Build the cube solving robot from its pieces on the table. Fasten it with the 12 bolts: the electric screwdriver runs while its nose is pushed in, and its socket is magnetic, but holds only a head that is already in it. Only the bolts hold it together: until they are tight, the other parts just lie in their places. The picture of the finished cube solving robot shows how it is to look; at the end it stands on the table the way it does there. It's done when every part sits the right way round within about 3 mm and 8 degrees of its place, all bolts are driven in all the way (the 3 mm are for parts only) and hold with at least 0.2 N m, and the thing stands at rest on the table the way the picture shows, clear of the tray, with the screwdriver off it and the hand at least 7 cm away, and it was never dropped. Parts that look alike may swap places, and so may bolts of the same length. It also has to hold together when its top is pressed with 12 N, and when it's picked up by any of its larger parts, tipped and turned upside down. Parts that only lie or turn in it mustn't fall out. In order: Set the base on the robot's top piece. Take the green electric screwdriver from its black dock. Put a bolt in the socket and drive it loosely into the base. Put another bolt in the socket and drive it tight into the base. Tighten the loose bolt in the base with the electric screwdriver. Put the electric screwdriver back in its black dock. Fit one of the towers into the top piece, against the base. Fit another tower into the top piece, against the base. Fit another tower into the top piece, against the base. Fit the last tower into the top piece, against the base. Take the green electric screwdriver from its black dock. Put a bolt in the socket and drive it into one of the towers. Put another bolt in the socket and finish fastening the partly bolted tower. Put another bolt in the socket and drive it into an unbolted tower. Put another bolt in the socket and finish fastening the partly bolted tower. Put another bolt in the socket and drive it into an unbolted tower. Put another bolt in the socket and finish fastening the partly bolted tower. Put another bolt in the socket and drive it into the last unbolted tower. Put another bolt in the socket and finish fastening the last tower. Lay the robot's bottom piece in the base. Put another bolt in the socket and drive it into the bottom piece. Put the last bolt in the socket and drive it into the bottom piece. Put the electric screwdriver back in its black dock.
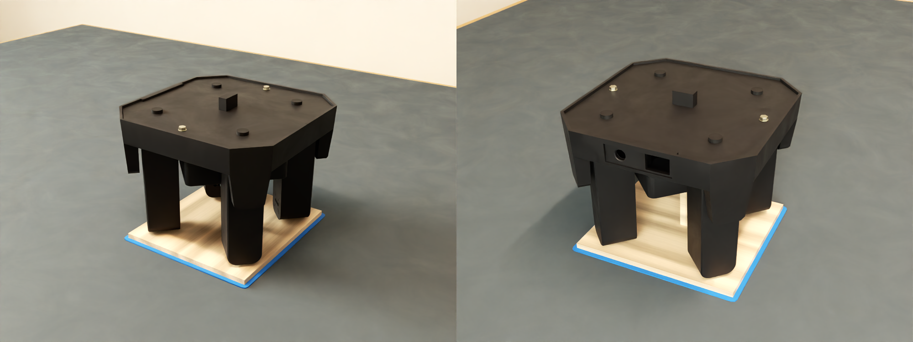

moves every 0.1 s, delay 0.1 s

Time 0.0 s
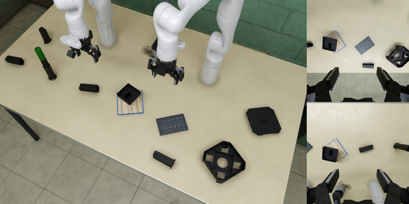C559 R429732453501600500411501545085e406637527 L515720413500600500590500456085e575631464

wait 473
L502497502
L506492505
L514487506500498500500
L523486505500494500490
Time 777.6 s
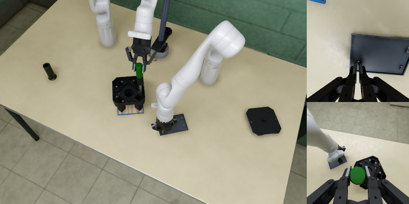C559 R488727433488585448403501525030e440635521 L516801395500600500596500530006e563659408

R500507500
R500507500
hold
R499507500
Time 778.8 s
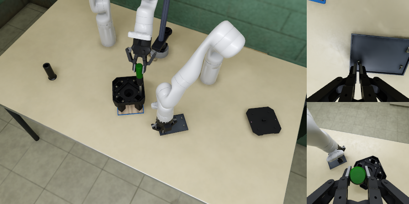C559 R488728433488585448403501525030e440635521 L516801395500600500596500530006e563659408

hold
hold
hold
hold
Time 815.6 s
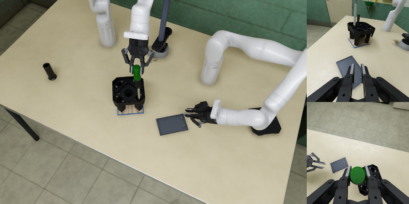C559 R484718423489585448403501522030e437635519 L549773404424554537535487593020e657685422

R493511504 L554501499498495480500
R499507502 L554501501497494479500
R499505500 L555501502497494479500
L555502501497494480500
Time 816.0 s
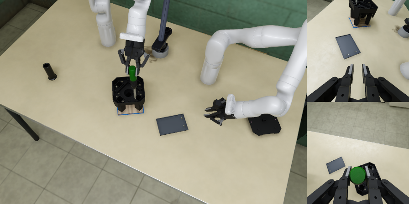C559 R481722424488585448403502525030e437635520 L573773404441575528522481596021e650665438

R500501500 L555502501496494481500
L556502501495493481500
L556503500495492481506
L555504501495492481500
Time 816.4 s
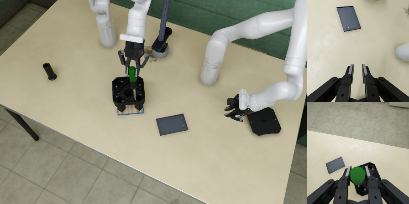C559 R481723424488585448403502525030e437635520 L597774404461590518507483598021e641652451

L555505501494492481500
L555507501494493482500
L555509502494493484500
L553512503495495488500
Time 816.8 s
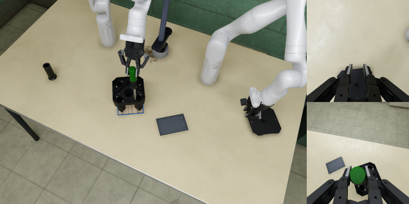C559 R481723424488585448403502525030e437635520 L621777405485599507492492599027e634645458

L549516504496497492500
L542521502498498495500
L532523501
L521521500
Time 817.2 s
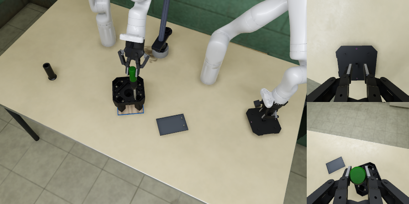C559 R481723424488585448403502525030e437635520 L641784406495600502487497599027e639649458

L512518500
L504511499
L500505500
hold
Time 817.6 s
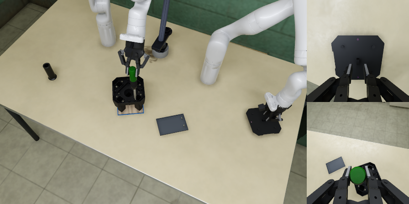C559 R481723424488585448403502525030e437635520 L645791406495600502487497599027e643652456

L500500500
hold
hold
hold
hold
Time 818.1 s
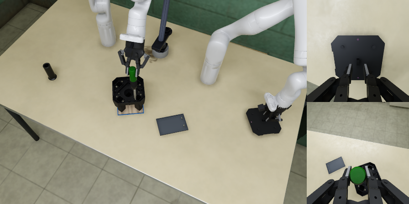C559 R481723424488585448403502525030e437635520 L645791407495600502487497599027e643652456

hold
hold
hold
hold
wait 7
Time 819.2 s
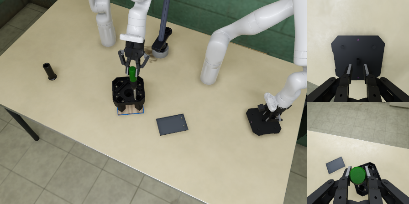C559 R481723424488585448403502525030e437635520 L645791406495600502487497599027e643652456

hold
hold
hold
hold
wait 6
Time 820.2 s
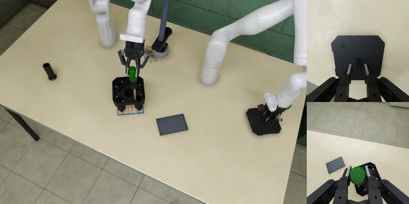C559 R481723424488585448403502525030e437635520 L645791406495600502487497599027e643652456

hold
hold
hold
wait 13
R500500500
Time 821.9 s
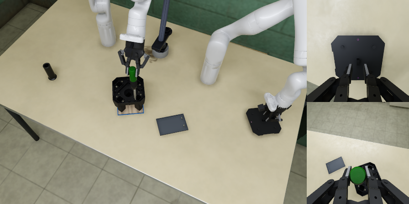C559 R481723424488585448403502525030e437635520 L645791406495600502487497599027e643652456

hold
R500502500
R500503501
R499504501
R500503500
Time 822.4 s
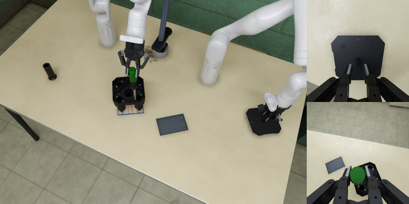C559 R481724425488585448403502525030e437635520 L645791407495600502487497599027e643652456

R500502500
hold
hold
hold
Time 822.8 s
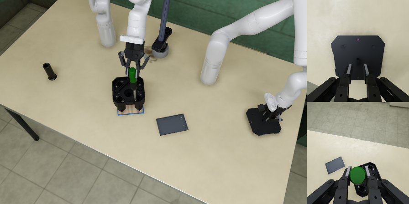C559 R481725425488585448403502525030e437635520 L645791407495600502487497599027e643652456

hold
hold
hold
hold
hold
hold
hold
R500501500
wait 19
R500500500
hold
R500499501
hold
R499498500
R499498500
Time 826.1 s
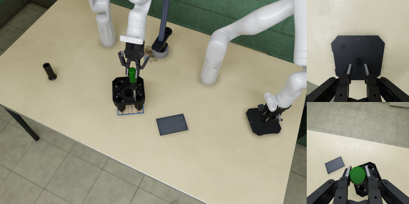C559 R481725425488585448403502525030e437635520 L645791407495600502487497599027e643652456

R499499501
R500500501
R500501501
R500501500
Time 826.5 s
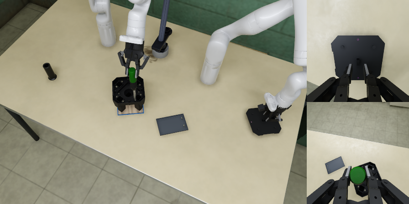C559 R481725425488585448403502525030e437635520 L645791407495600502487497599027e643652456

hold
hold
hold
hold
R500499500501500501500
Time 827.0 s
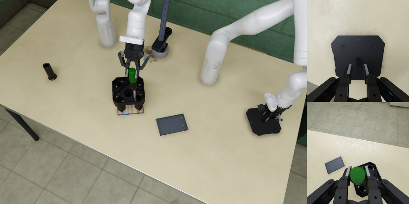C559 R481726425489585448403502525030e437635520 L645791407495600502487497599027e643652456

hold
hold
R500500501
hold
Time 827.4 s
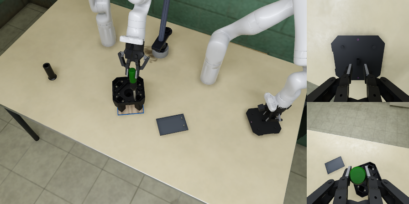C559 R481726425488585448403502525030e437635519 L645791407495600502487497599027e643652456

hold
hold
hold
hold
hold
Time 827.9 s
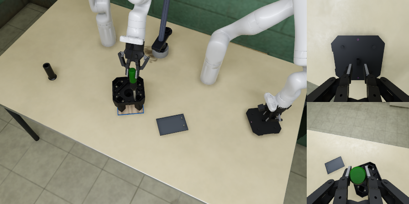C559 R481726425488585448403502525030e437635520 L645791407495600502487497599027e643652456

hold
hold
hold
hold
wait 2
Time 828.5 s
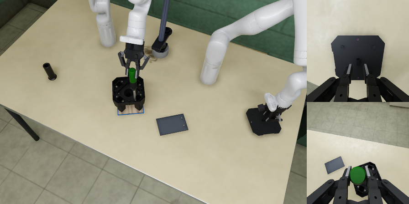C559 R481725425488585448403502525030e437635520 L645791407495600502487497599027e643652456

hold
hold
hold
hold
hold
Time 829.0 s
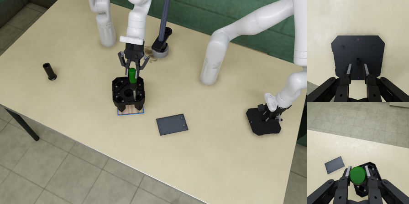C559 R481726425488585448403502525030e437635520 L645791407495600502487497599027e643652456

hold
hold
hold
hold
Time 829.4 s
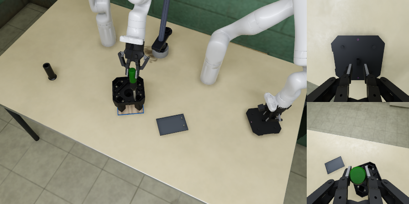C559 R481726425488585448403502525030e437635520 L645791407495600502487497599027e643652456

hold
hold
R500500500
R500503500
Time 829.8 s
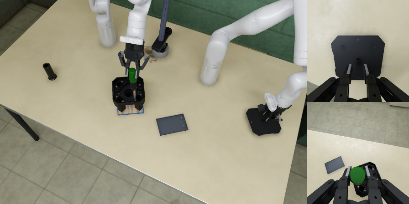C559 R481726425488585448403502525030e437635519 L645791407495600502487497599027e643652456

R500506501
R500507501
R500508500
R499507500
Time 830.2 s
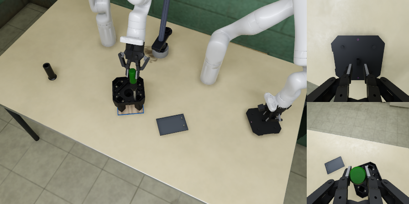C559 R481727425488584448403502525030e437635519 L645791407495600502487497599027e643652456

R499507500
hold
R499507500
hold
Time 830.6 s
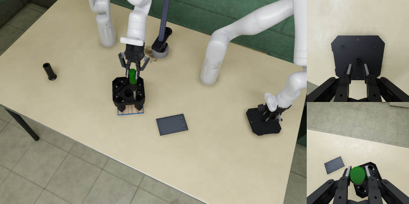C559 R481727425488584448403502525030e437635519 L645791407495600502487497599027e643652456

R499507501
R499507501
hold
R499508500
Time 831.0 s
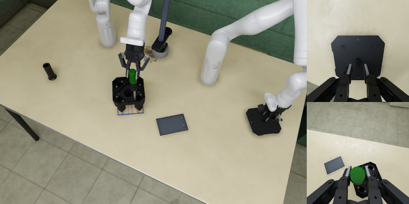C559 R481727425488584448403502525030e437635519 L645791407495600502487497599027e643652456

hold
hold
hold
hold
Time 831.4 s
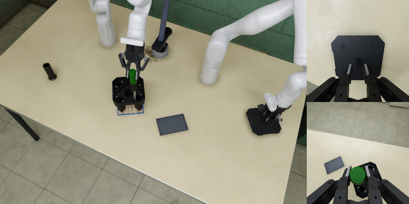C559 R481728425488584448403502525030e437636519 L645791407495600502487497599027e643652456

R499508500
hold
hold
R499508501
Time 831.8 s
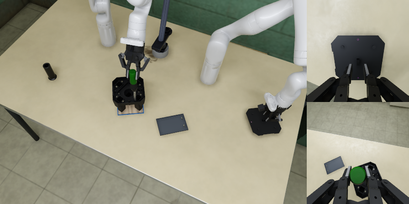C559 R481728425488584448403502525030e437636519 L645791407495600502487497599027e643652456

hold
hold
hold
hold
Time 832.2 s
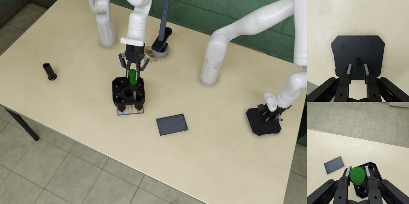C559 R481728425488584448403502525030e437636519 L645791407495600502487497599027e643652456

R499508500
hold
hold
R499508501
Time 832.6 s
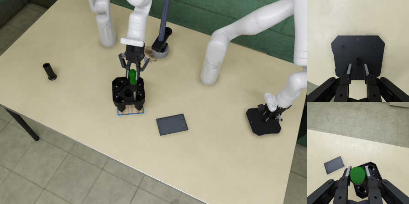C559 R481728425488584448403501525030e437636519 L645791407495600502487497599027e643652456

hold
hold
hold
hold
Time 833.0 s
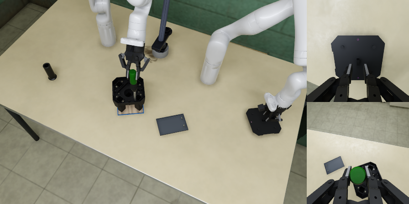C559 R481728425488584448403501524030e437636519 L645791407495600502487497599027e643652456

R498508501
hold
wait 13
R499507500
R499505500
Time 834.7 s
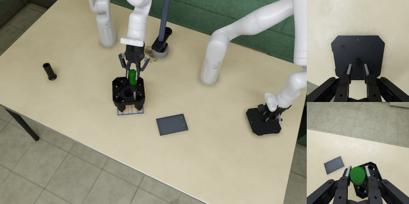C559 R481728425488584448403502525030e437636519 L645791407495600502487497599027e643652456

R499503500
R499501500
R499497500
R499494501
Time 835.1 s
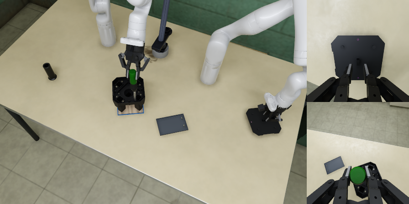C559 R481727425488585448403502525030e437636519 L645791407495600502487497599027e643652456

R499494501
hold
hold
hold
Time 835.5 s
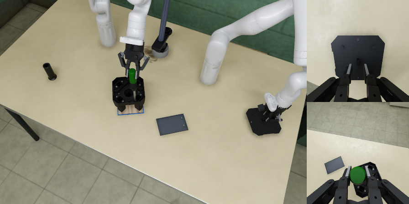C559 R481726425488585448403501525030e437635519 L645791407495600502487497599027e643652456

hold
hold
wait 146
R500498500
R499496501
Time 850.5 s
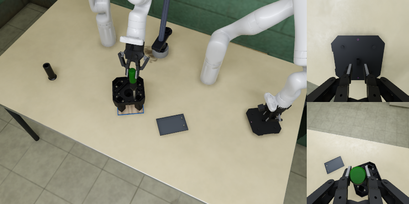C559 R481726425488585449403501525030e437635519 L645791407495600502487497599027e643652456

R498492501500501500500
R491488503500504499500
R482485504500508499500
R470486507500513500500
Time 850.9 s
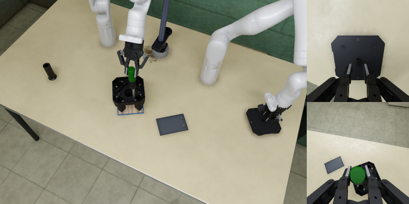C559 R478722426486585449404502529030e436635522 L645791407495600502487497599027e643652456

R463490509500517501500
R462499509500516501500
R468506508499513500500
R477511505500509500500
